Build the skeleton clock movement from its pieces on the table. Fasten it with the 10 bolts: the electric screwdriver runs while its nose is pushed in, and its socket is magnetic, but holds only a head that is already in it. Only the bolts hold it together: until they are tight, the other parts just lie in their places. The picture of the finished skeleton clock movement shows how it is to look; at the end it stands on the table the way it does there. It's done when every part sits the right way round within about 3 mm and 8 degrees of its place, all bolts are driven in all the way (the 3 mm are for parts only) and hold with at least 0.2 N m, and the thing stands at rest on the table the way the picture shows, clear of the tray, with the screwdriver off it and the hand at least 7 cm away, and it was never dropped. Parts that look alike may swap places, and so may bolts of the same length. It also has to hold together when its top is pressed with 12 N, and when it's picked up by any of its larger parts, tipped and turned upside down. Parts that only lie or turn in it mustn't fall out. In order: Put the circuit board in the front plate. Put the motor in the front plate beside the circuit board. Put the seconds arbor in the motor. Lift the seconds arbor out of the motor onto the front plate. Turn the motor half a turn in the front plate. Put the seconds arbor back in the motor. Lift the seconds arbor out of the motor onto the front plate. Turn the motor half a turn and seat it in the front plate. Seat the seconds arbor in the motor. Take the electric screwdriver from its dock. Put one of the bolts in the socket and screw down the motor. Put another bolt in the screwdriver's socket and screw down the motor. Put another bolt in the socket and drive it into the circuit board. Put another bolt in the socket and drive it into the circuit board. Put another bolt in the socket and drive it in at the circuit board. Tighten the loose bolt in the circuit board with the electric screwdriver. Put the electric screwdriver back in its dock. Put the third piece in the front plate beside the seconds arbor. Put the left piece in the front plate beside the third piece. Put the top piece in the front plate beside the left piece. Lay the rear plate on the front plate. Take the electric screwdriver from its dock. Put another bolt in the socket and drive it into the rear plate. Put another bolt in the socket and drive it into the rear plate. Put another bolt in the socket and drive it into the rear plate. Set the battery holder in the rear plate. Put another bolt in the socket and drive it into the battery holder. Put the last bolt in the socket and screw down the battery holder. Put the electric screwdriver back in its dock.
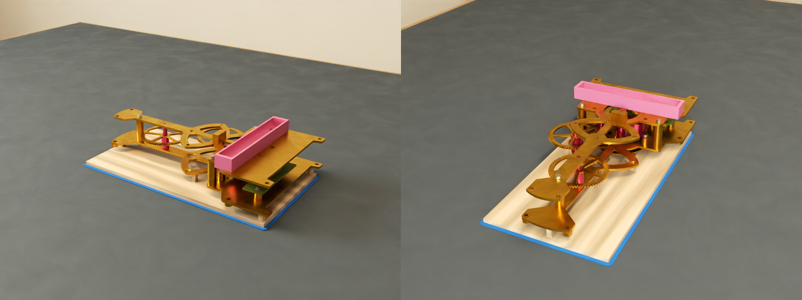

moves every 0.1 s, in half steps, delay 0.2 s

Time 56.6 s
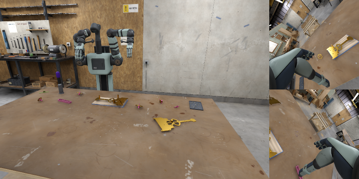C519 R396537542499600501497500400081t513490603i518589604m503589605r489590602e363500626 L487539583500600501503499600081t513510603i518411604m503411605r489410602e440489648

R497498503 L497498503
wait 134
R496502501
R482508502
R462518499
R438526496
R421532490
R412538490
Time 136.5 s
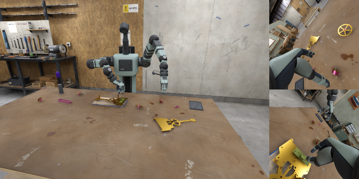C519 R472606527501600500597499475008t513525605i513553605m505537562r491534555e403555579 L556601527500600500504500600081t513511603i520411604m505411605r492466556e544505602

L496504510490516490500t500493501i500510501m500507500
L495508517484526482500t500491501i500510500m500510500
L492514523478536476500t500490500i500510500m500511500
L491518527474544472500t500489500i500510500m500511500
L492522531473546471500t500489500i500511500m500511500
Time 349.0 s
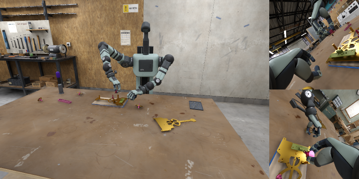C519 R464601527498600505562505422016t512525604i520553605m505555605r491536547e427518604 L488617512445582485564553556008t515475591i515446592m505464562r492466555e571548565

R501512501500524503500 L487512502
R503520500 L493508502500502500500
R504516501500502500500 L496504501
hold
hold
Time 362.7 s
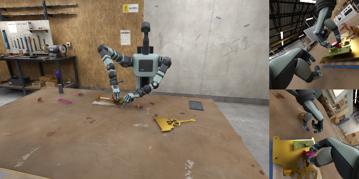C519 R464619527496600500537501407016t512525604i520553605m506555605r491536547e427525597 L483621512445583487567553553008t515475591i515446592m505464562r492466555e568552565

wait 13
Rm500493497
hold
hold
Rt501507498i499496499m500497499
Rt500501500i500501500m500500501
Rt500499500m500501500
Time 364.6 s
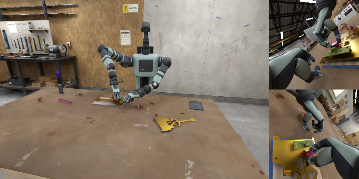C519 R464619527496600500537501407017t512524604i520553605m506555605r491536547e427525597 L483621512445583487567553553008t515475591i515446592m505464562r492466555e568552565

hold
Rt500499500i500501500m500501499
hold
Rt500496500i500504500m500504500
hold
Rt500498500i500504500r500499502
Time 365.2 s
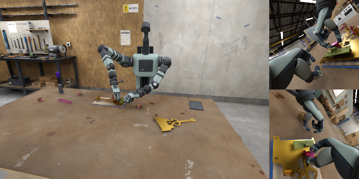C519 R464619527496600500537501407023t512522604i520556605m506558605r491536547e427525597 L483621512445583487567553553008t515475591i515446592m505464562r492466555e568552565

Rr500499504
Rr500499504
Rm499499500r500499505
Rr500499504
Rr500499503
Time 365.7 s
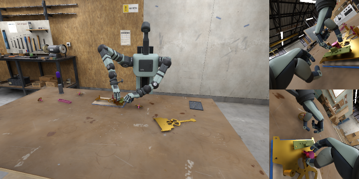C519 R464619527496600500537501407028t512519604i520559605m505560605r492534553e427525597 L483621512445583487567553553008t515475591i515446592m505464562r492466555e568552565

Rr500500502
R503496503
R503486503
R503474500
R503458500
R504450501
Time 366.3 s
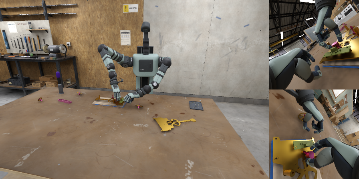C519 R464617527496600500537501407028t512519604i520560605m505559605r492534555e427524598 L483621512445583487567553553008t515475591i515446592m505464562r492466555e568552565

R503454503
R501464504
R500480503
hold
hold
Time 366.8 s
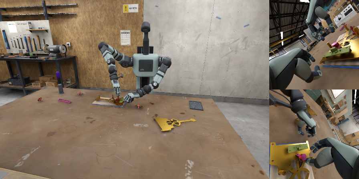C519 R465607527496600500537501407028t512519604i520560605m505559605r492534555e428519602 L483621512445583487567553553008t515475591i515446592m505464562r492466555e568553565

hold
hold
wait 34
L516492504501498496500
L534484508501494493500
L555474514501488487500
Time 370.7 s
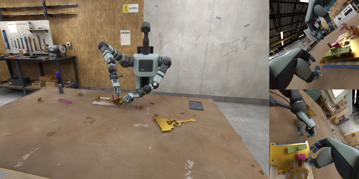C519 R464607527496600500537501407028t512519604i520560605m505559605r492534555e428519602 L484621512446583487567552553008t515475591i515446592m505464562r492466555e568551565

L573470520502484480500
L583466524504482479500
L590462525504482479500
L590464525504482479500e536422535
L591466524507482479500
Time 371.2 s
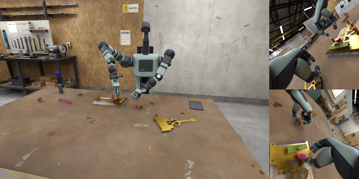C519 R464607527496600500537501407028t512519604i520560605m505559605r492534555e428519602 L506612517465592481566538565008t515475591i515446592m505464562r492466555e576529570

L591466524507482481500
L595464525508482483500
L595462525508484486500
L597458524508484486500
L598462522508484489500
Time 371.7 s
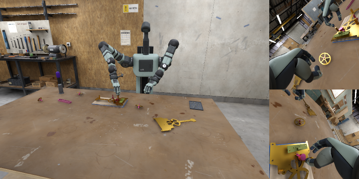C519 R464607527496600500537501407028t512519604i520560605m505559605r492534555e428519602 L530604523481597483560525576008t515475591i515446592m505464562r492466555e587511582

L599466521508484489500
L595468519510486490500
L591462518508488491500
L591462518507488493500
L594464518508488494500
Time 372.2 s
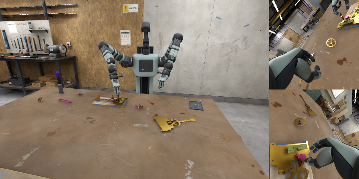C519 R465607527496600500537501407028t512519604i520560605m505559605r492534555e428519602 L556595527493599488550514585008t515475591i515446592m505464562r492466555e598500597

L595466519508488494500
L595468519508490494500
L594470518510492496500
L595472516508492497500
L584474517506492497500
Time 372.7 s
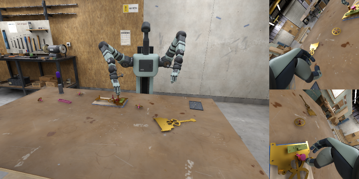C519 R465607527496600500537501407028t512519604i520560605m505559605r492534555e428519602 L584585532499600497541504591008t515475591i515446592m505464562r492466555e609496611

L567476517506494497500e493488524
L550478515504496499500e456478508
L534480511504496499500e449480498
L519486507e467490496
L507494504
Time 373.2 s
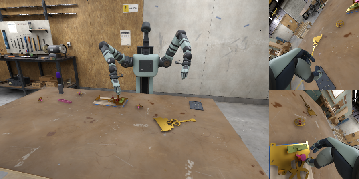C519 R465607527496600500537501407028t512519604i520560605m505559605r492534555e428519602 L599580536500600500537499593008t515475591i515446592m505464562r492466555e606493617

hold
hold
hold
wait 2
B500498500
B498489500
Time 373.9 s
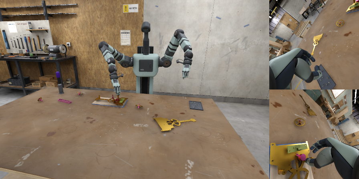C519 R465607527496600500537501407028t512519604i520560605m505559605r492534555e428519602 L599579536501600501537499593008t515475591i515446592m505464562r492466555e605493618

B495474499
B492459499
B490450498
B490450498
B492456499
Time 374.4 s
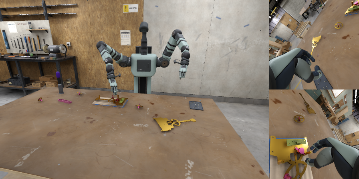C519 R452607530496600500536501407028t512519604i520560605m505559605r492534555e412519606 L587580538500600501537499593008t515475591i515446592m505464562r492466555e588492621

B494467500
B497483500
hold
hold
hold
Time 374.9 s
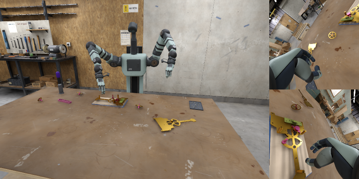C519 R433607534497600500536501407028t512519604i520560605m505559605r492534555e398519608 L568579542501600501537499593008t515475591i515446592m505464562r492466555e575493623

hold
hold
hold
hold
hold
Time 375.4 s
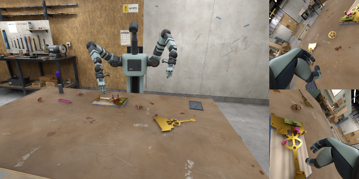C519 R434607534496600500536501407028t512519604i520560605m505559605r492534555e398519609 L569579542501600501537499593008t515475591i515446592m505464562r492466555e574493624

hold
hold
hold
hold
hold
hold
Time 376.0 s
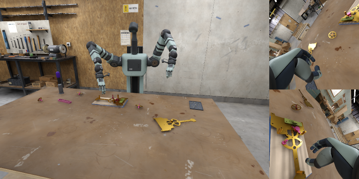C519 R434607534496600500536501407028t512519604i520560605m505559605r492534555e398519609 L569579542501600501537499593008t515475591i515446592m505464562r492466555e574493624

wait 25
Rt500497501i499504501m500498499
Rt500489502i497513502m499487490
Rt501479500i497522500m499478474
Rt501475498i496523497m500482465
Rt501481497i495516496m501492470
Rt500489498i496508498m501498486
Rm501499495
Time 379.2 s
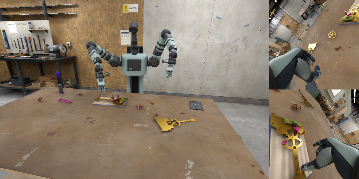C519 R434607534496600500536501407058t513492604i514587604m505537566r492534555e398519609 L569579542501600501537499593008t515475591i515446592m505464562r492466555e574493624

Rm500500497
hold
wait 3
Rt500506501i500498500 L496500501
R506498503500494500500t500509500i500495502 L483506498499502499500
R511500505500488500500t500511495i500492500 L466514492496504499500
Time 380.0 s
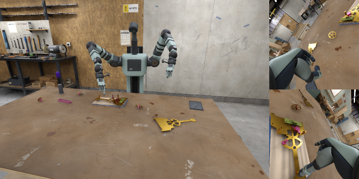C519 R434607534496600500536501407059t513491604i513588604m505537562r492534555e398519609 L569579542500600501537499593008t515475591i515446592m505464562r492466555e574493624

R517500508501482499500t500512489i500490495 L444522483496506499500
R521500512501478499500t500511488i500490491 L426526476494508497500
R521500512501476499500t500510491i499491487 L416532475494508497500
R521500512501474499500t501510496i500492491 L412534476493508499500
R523500514500474497500t501510498i501491495 L412536476491508497500
